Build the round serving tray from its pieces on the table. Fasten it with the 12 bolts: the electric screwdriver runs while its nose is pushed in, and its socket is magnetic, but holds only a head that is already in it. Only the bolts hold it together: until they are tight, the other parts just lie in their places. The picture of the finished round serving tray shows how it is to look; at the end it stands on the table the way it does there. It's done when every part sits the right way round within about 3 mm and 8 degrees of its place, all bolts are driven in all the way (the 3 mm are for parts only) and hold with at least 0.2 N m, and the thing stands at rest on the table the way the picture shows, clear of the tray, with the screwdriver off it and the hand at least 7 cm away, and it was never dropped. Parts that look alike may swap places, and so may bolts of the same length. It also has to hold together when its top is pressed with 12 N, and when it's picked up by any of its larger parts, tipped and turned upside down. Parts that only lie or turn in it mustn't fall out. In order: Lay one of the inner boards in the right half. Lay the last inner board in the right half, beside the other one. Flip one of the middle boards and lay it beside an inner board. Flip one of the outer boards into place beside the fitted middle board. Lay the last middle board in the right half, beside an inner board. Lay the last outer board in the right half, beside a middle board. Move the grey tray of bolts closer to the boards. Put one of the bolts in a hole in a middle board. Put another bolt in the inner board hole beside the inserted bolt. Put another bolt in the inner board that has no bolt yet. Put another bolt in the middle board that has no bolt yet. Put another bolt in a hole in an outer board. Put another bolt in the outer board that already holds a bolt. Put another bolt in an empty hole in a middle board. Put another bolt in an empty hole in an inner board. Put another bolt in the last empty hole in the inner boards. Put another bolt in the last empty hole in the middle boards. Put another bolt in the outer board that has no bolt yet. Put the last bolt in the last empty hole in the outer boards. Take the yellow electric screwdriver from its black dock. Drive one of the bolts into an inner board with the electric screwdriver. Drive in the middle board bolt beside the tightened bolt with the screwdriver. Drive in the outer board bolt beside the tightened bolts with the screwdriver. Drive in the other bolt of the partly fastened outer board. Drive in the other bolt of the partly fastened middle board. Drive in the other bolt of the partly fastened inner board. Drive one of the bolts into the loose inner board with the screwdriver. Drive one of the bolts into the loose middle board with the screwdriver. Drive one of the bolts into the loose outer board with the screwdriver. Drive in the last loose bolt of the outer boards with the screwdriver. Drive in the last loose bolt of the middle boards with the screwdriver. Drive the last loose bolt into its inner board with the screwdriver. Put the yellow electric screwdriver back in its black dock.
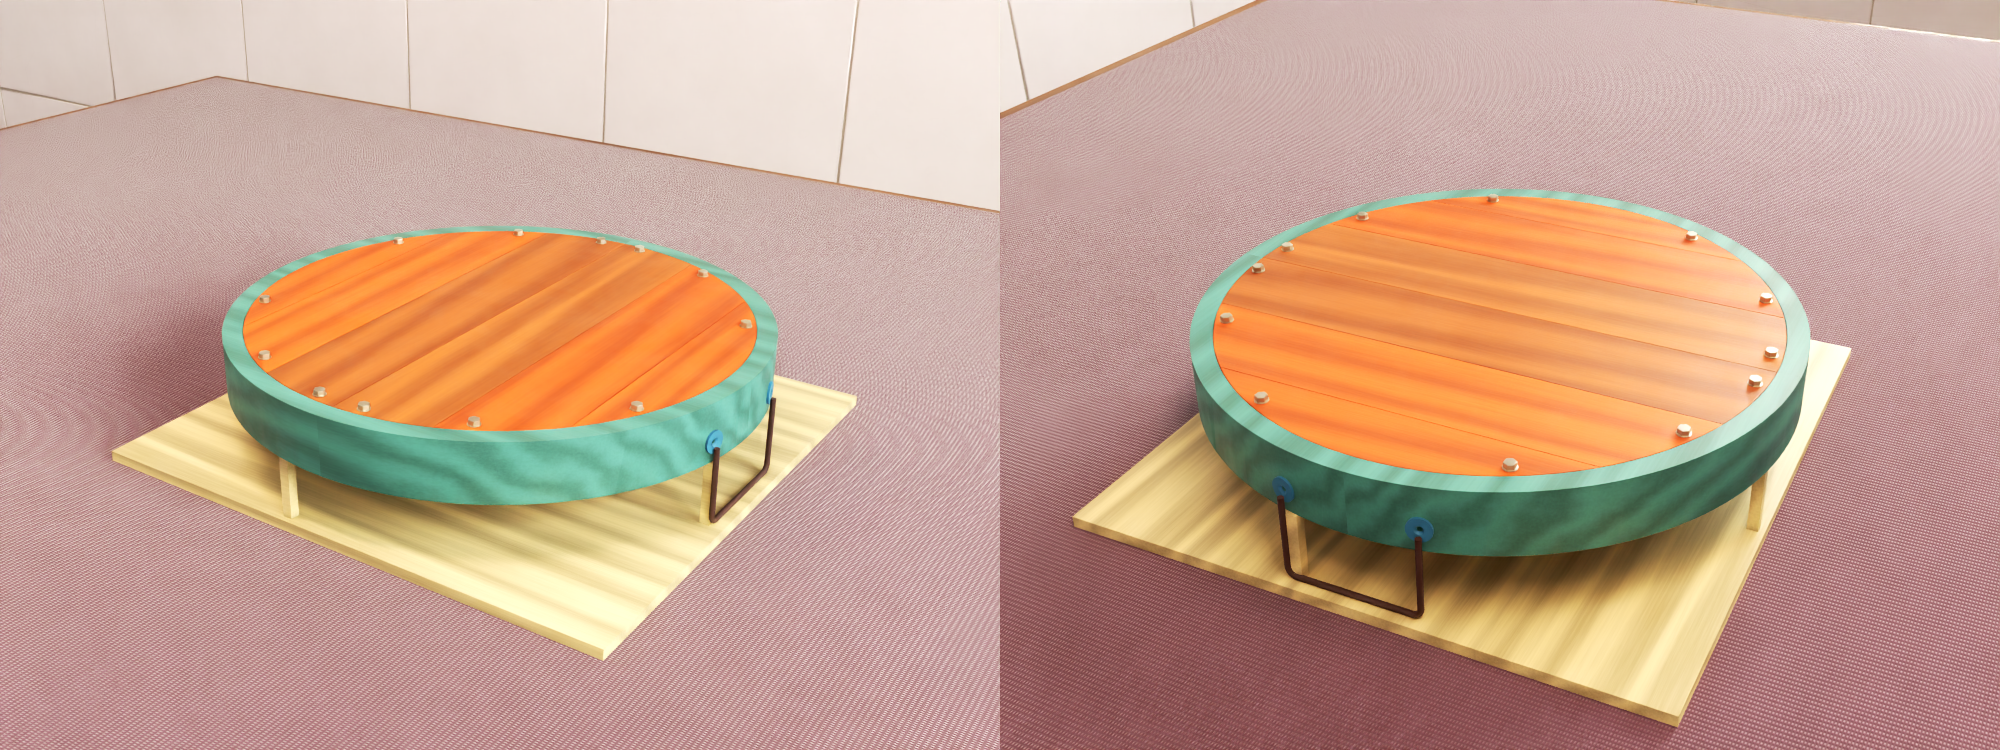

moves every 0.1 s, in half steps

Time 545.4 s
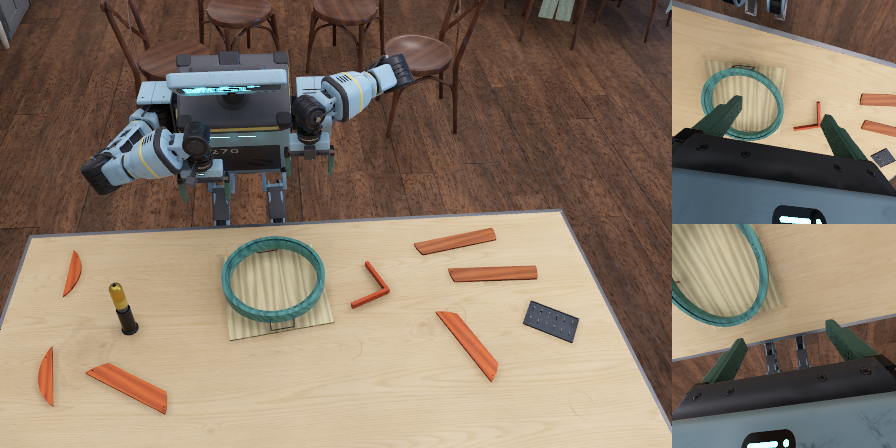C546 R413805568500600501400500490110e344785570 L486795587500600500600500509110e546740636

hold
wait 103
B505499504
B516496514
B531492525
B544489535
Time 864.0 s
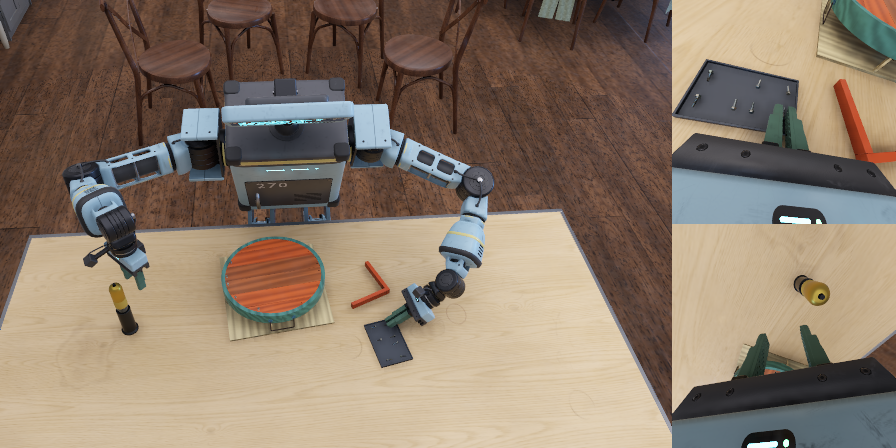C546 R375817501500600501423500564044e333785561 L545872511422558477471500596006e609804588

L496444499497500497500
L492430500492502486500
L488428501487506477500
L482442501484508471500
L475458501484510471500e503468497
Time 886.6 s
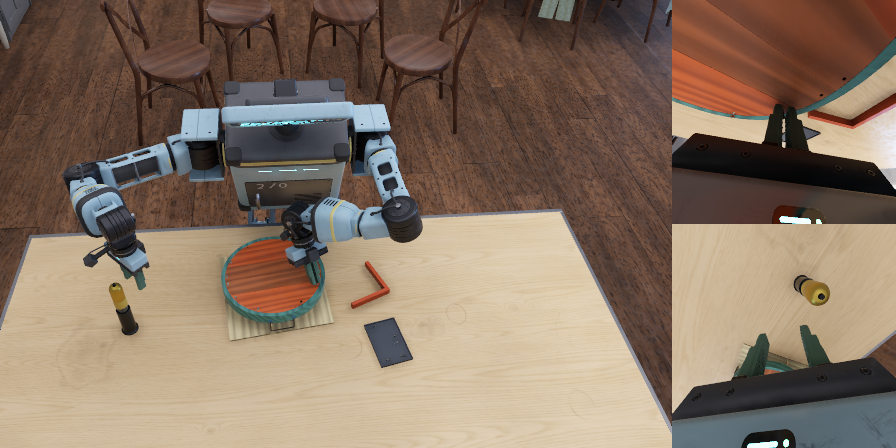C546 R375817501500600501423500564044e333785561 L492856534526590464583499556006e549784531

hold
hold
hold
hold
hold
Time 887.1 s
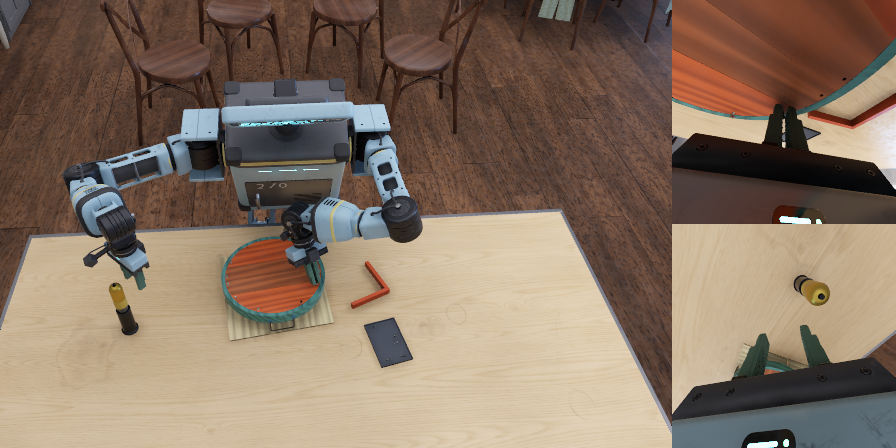C546 R375817501500600501423500564044e333785561 L492856534526590464583499556006e549784531

hold
hold
hold
hold
hold
hold
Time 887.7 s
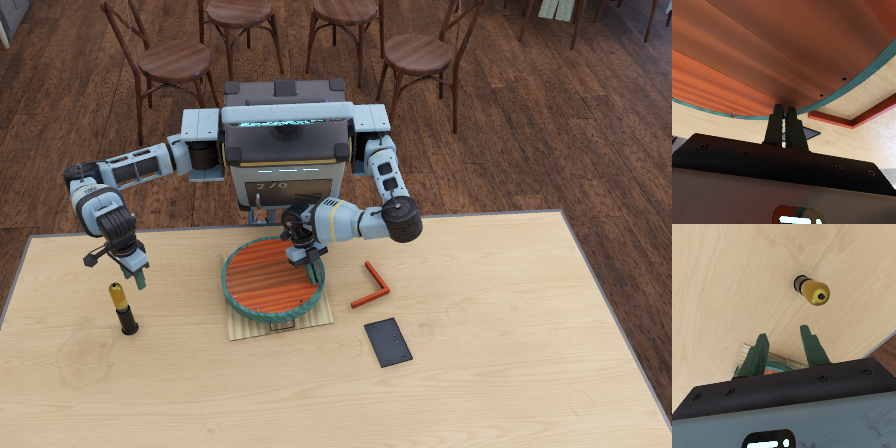C546 R375817501500600501423500564044e333785561 L492856534526590464583499556006e549784531

hold
hold
hold
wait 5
L500500500500500500514
L500500500500500500505
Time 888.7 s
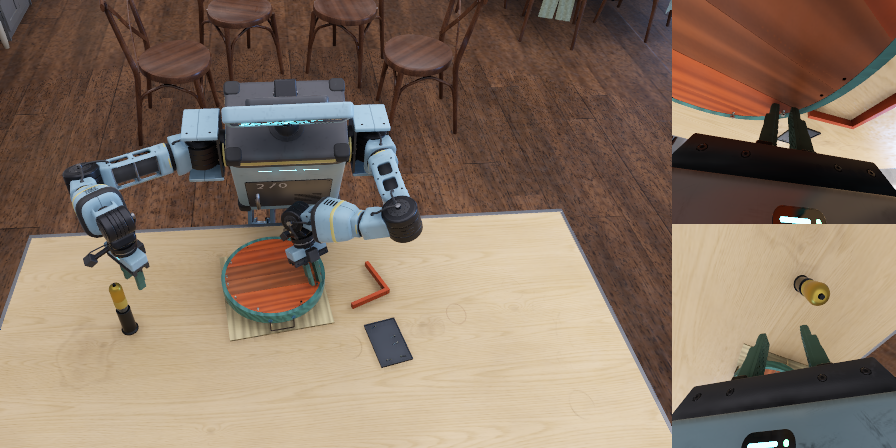C546 R375817501500600501423500564044e333785561 L492856534526590464583499556019e549784531

hold
hold
L500494500501498502500
L502480499498496507500
L506470498498492513500
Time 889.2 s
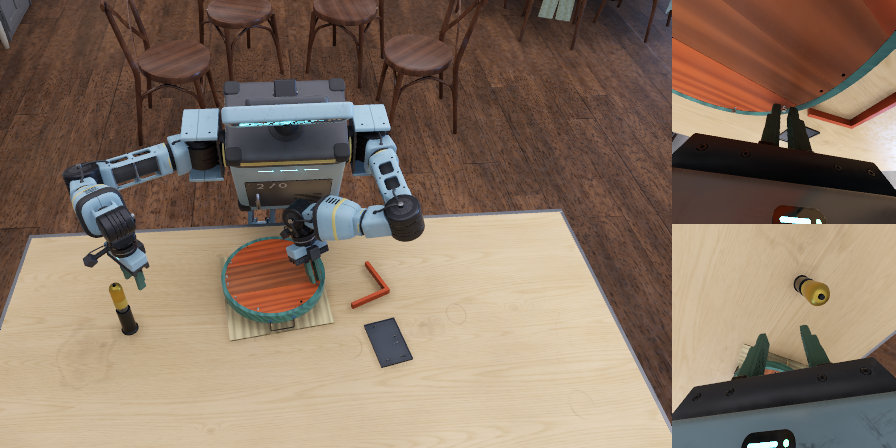C546 R375817501500600501423500564044e333785561 L493853534523590464582502558011e550784531

L509474495496488522500
L510482493496484528500
L512488492496482530500
L516490489496482530500e568504528
L519492488498482530500
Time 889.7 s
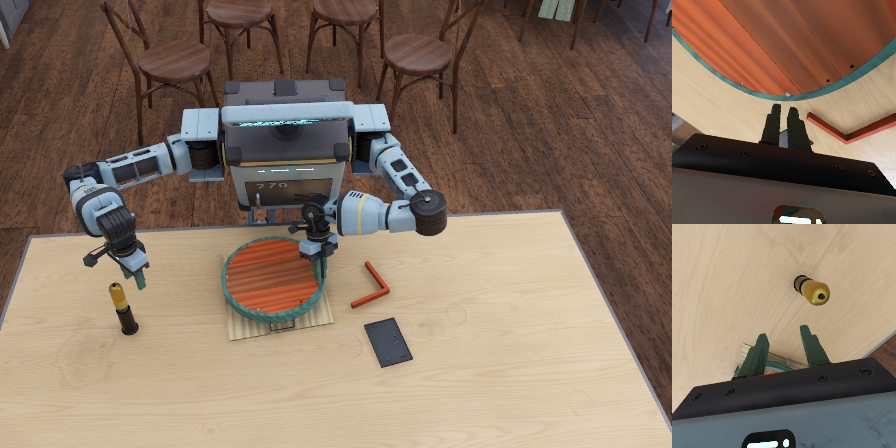C546 R375817501500600501423500564044e333785561 L496848532504593463568525569011e566784537

L522492490501482531500
L523494487501482531500
L525494485501482531500
L527496484502482530500
L529496484505482532500
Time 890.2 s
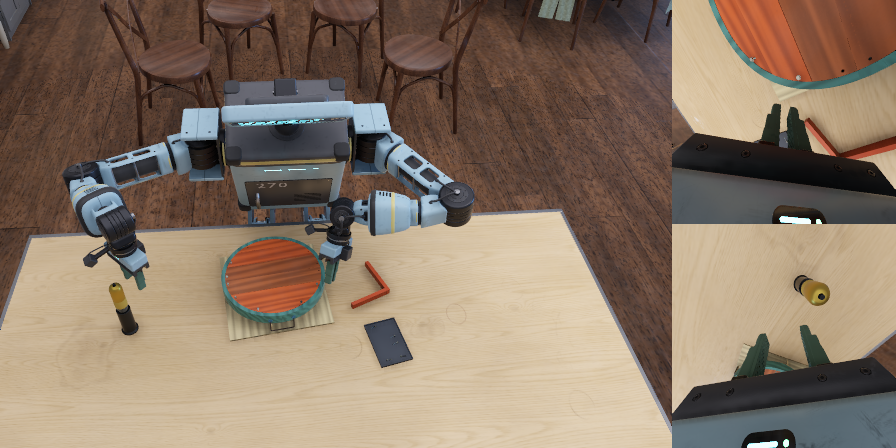C546 R375817501500600501423500564044e333785561 L503847528483592463545540580011e587789551

L527498484507482531500e562510563
L529498484507482531500
L530498481509484531500
L532500480509484531500
L534500480509484531500
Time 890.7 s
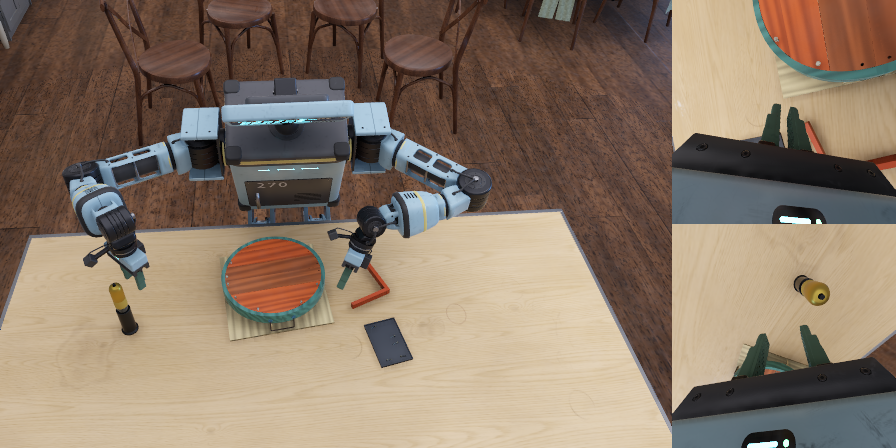C546 R375817501500600501423500564044e333785561 L511847523463586466518543589011e602792569

L536502479511484530500
L536502479513484530500
L536504479515484529500
L536504479515486529500
L534504480515486529500
